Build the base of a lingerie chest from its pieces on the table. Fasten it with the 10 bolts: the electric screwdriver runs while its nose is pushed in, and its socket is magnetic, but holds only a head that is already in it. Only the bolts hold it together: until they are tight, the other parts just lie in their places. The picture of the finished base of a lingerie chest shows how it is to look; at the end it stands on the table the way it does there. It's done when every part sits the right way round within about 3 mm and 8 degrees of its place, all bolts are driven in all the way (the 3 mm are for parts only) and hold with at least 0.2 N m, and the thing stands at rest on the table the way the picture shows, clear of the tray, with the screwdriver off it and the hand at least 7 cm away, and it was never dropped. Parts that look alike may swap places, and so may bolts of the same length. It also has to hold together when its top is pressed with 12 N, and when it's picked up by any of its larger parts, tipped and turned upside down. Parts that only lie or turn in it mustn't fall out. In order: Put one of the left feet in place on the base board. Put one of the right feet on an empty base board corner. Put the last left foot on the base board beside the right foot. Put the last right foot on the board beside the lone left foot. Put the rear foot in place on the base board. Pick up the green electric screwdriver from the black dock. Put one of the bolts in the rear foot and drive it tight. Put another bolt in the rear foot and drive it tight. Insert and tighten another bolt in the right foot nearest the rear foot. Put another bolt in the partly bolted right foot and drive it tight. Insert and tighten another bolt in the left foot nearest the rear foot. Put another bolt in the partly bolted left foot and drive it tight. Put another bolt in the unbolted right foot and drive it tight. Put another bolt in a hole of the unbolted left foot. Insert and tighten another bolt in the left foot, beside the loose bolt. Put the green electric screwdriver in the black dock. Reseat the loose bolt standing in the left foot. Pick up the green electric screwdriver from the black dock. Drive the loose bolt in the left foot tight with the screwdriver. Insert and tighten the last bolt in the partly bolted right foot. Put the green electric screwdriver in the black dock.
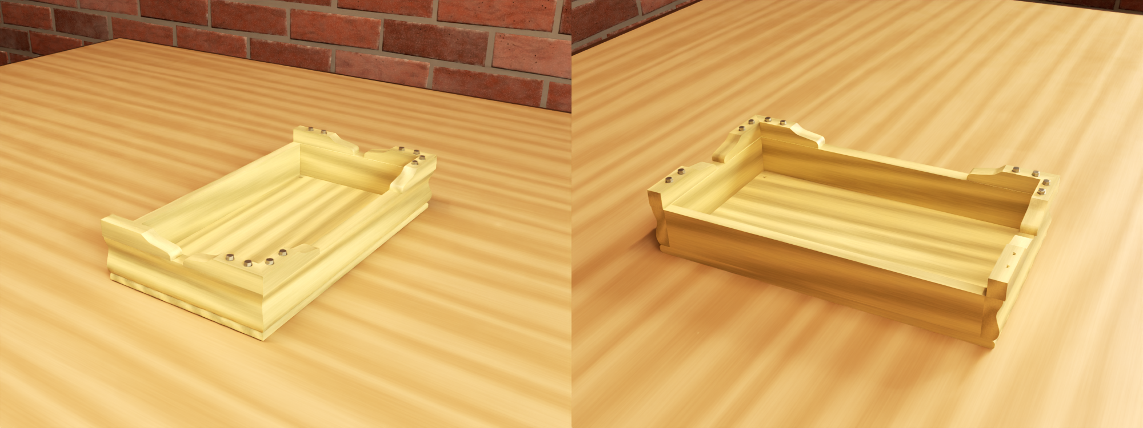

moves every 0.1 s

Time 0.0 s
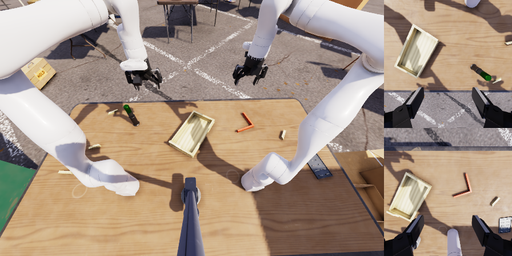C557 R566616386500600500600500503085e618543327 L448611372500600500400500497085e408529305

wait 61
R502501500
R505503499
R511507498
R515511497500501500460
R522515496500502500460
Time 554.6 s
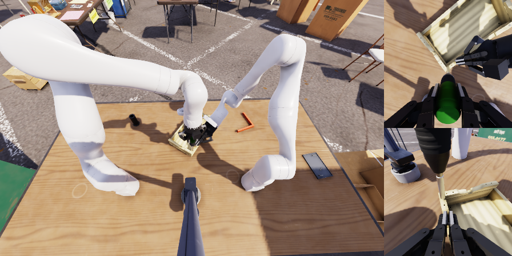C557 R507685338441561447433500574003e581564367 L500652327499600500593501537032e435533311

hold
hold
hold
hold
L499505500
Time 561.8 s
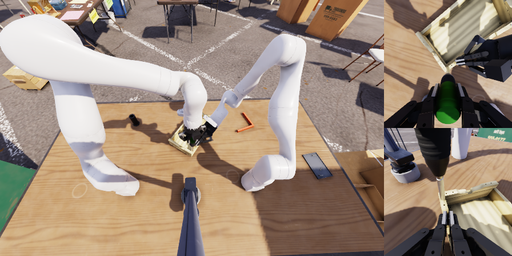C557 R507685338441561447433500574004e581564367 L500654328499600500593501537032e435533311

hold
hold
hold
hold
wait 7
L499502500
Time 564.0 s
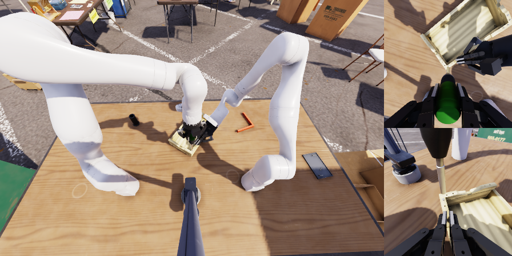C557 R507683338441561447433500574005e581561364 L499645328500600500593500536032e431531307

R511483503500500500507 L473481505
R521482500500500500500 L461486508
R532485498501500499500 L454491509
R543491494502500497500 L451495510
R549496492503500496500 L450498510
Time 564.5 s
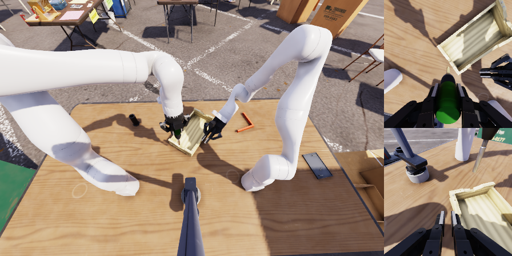C557 R521675338443564449433500574012e588552355 L479638332500600500593500536032e418527293

R552500490504500495500 L449500511
R552502490505499494500 L449500510
R552504489506499493500 L449501510
R552505489506499493500 L450501509
R553505489506499493500 L450501509
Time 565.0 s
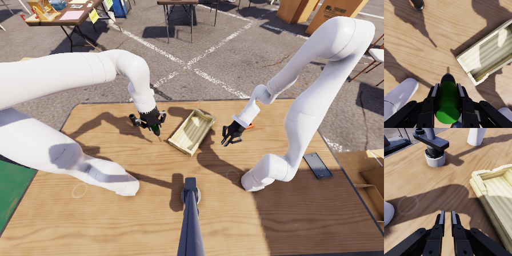C557 R545676333449573455433499575012e596544341 L455639336500600500593500536032e412527278

R554505489506500493500 L452500509
R553504489506500493500 L457500508
R553504489505499493500 L464500506
R553505491505499493500 L472500505
R553505490505499493500 L479500504
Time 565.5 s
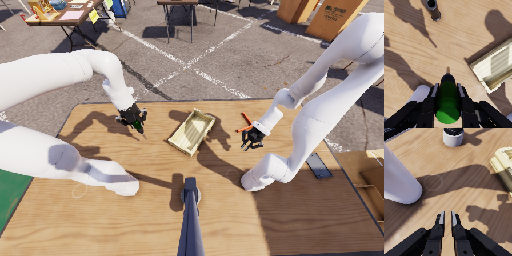C557 R573678327457582463433499574012e602538329 L433639340500600500593500536032e413527272

R553505489506499492500e510493478 L487500503
R553504489506499492500 L492500502
R553504490506500492500 L496499501
R553504491505500493500 L497499501
R553504491505499493500
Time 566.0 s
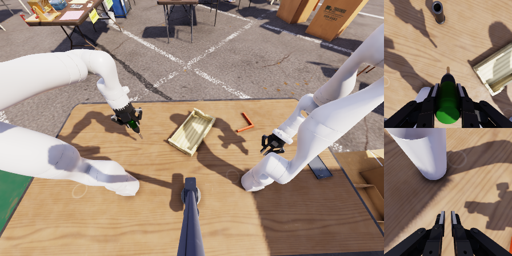C557 R603680321468591473433499574012e608536318 L427640342500600500593500536032e413527272

R553504491506499492500
R553504491506500492500
R554504491506500493500
R554504490505499493500
R554504489505499493500
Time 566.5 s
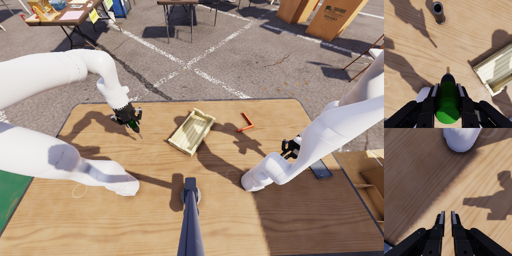C557 R631682315480596483433499574012e614536312 L427640342500600500593500536032e413527272

R554504490506500493500
R553503490506500493500
R553503490506500493500
R553504490506500493500
R553505489505500493500
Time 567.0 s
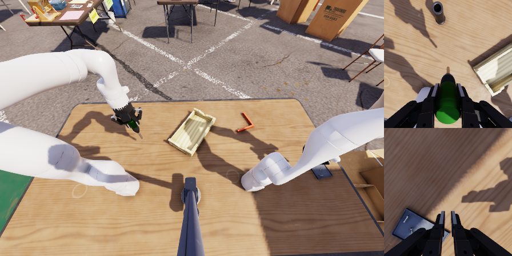C557 R656684311490599492432499574012e625539305 L427640342500600500593500536032e413527272

R551505489505500493500
R546506490504500495500
R540506491503500496500
R532508494
R526509494
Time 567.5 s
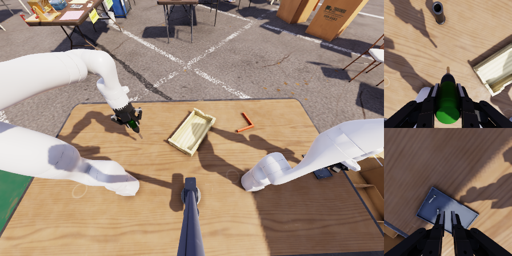C557 R682688305499600499432500574012e636544300 L427640342500600500593500536032e413527272

R519510497501500499500
R514509497
R507509499
R503508500
R500507500
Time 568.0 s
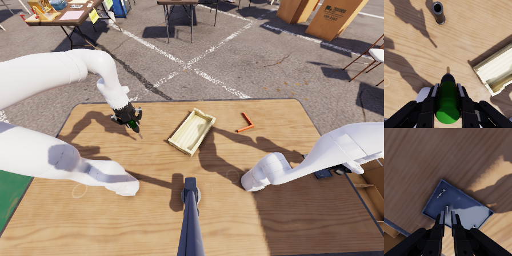C557 R688692304500600500432500574012e643549299 L427640342500600500593500536032e413527272

R499505500
hold
R500502500
R500501500
hold
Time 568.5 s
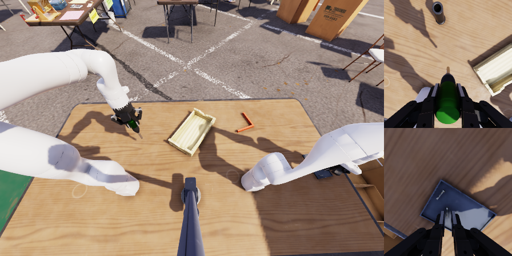C557 R688694304500600500432500574012e644549299 L427640342500600500593501536032e413527272

R500500500
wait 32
R500502500
R500504499500501500500
R499506499
R500507499500502500500
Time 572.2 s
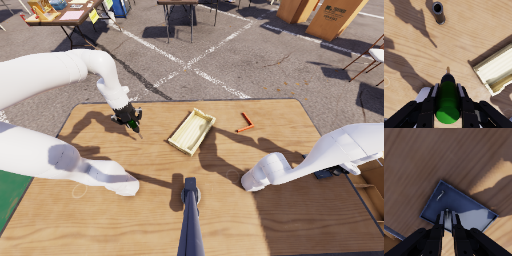C557 R688696303500600500433500574012e645550299 L427640342500600500593500536032e413527272

R500507499
R500506499500501500500
R500504499
R500504500500501500500
R500503500
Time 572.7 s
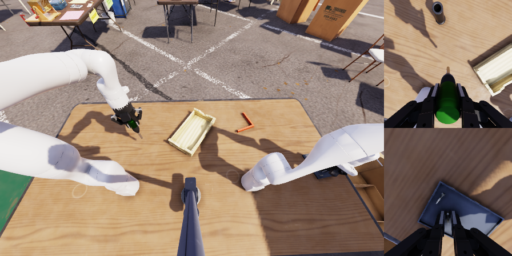C557 R688698303500600500434500576012e647552299 L427640342500600500593500536032e413527272

R500502500
R500501500
R499502500500500500488
hold
hold
hold
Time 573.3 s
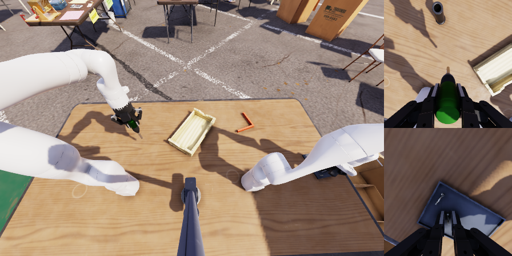C557 R688699303500600500435500576012e647552299 L427640342500600500593500536032e413527272

hold
hold
R500498499
hold
R501501500
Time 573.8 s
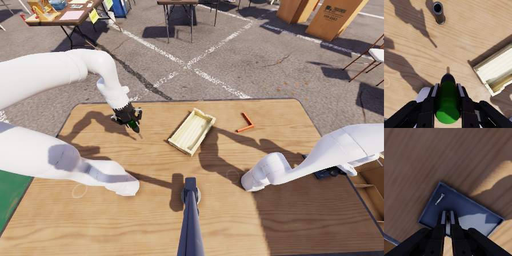C557 R688699303500600500435500576006e647552299 L427640342500600500593501536032e413527272

R500500500
R500495500
R501492500500496500500
R501492501500491500500
R501494501500484500500
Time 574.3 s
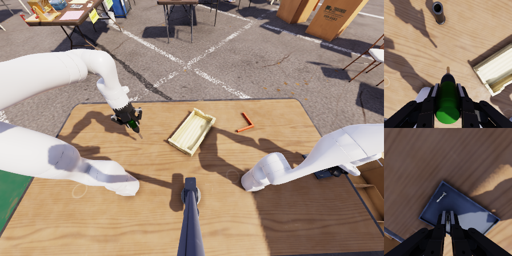C557 R688697303500600500430500572006e645551299 L427640342500600500593501536032e413527272

R501494501500478500500
R501496502500473500500
R501496503500469500500
R502499504500466501500
R502501504500466501500
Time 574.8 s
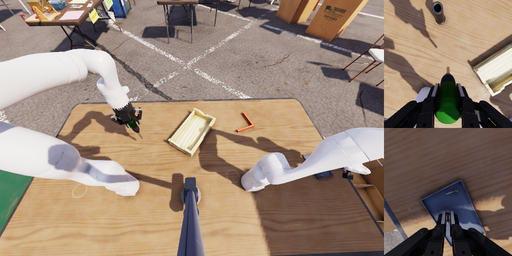C557 R689694304500600499404500528006e645550293 L427640342500600500593500536032e413527272

R501504504501470500500
R501504502501474500500
R501505500500480500500
R500505501500485500500
R500507501500492500500
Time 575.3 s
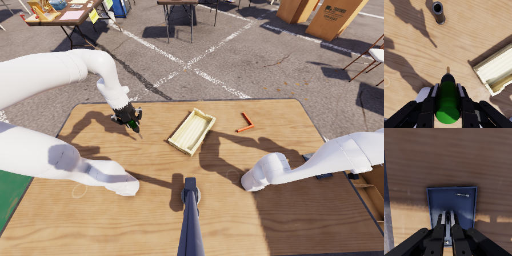C557 R689697305500600500401500483006e648552288 L427640342500600500593500536032e413527272

R500508500
R500506500
R500503500500500500514
R500501500500500500506
R500501500
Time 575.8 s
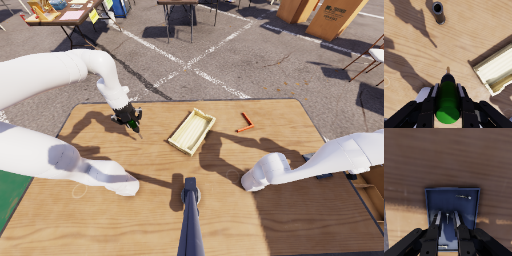C557 R689699305500600500402500482020e650553288 L427640342500600500593501536032e413527272

hold
hold
hold
hold
R499497500
R499494500
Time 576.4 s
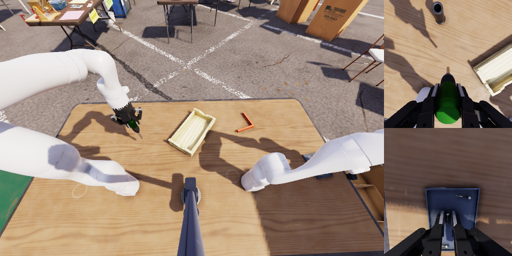C557 R689698305500600500402499482012e650553288 L427640342500600500593501536032e413527272

R500493500504500500500
R500495500509500501500
R500496499514500503500
R500496500519500504500
R501496498523500505500
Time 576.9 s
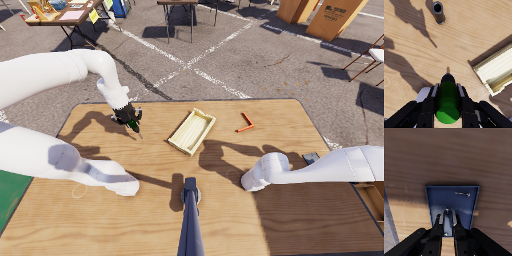C557 R689696306496598522402500482012e649554271 L427640342500600500593500537032e413527272

R501496498525500505500
R501496498526500505500
R501497498526500504500
R501498498523500504500
R501498498520500504500e497543447
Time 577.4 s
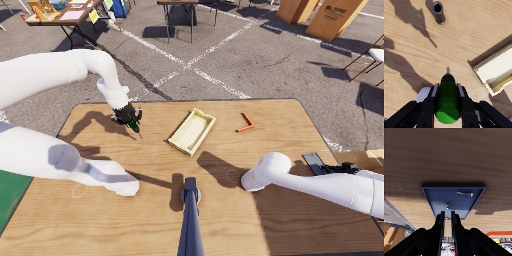C557 R689694305489582556402500481012e649572235 L427640342500600500593500536032e413527272

R501498499516501503500
R500499498513501502500
R500498500510500502500
R501500498507500501500
R500499500505500501500
